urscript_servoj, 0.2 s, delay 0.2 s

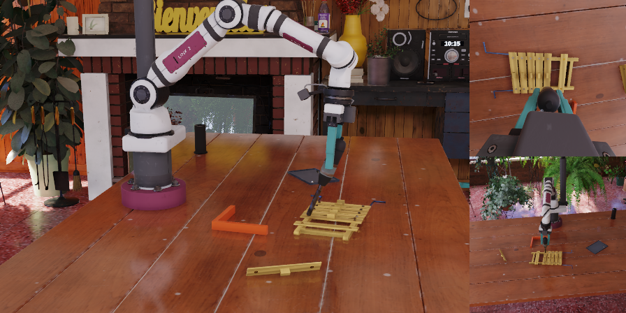R joints 9 44 72 -28 79 -17, 471 -97 145, -7 -7 -99, -21 -97 9, 33. Camera 556 -1611 514, -20 95 -23, 98 20 -1
servoj([0.1588, 0.7684, 1.2645, -0.4853, 1.3781, -0.2986])
rq_move(151)

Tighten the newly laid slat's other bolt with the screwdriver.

servoj([0.1456, 0.9007, 1.0323, -0.5773, 1.5962, -0.3793])
rq_move(255)
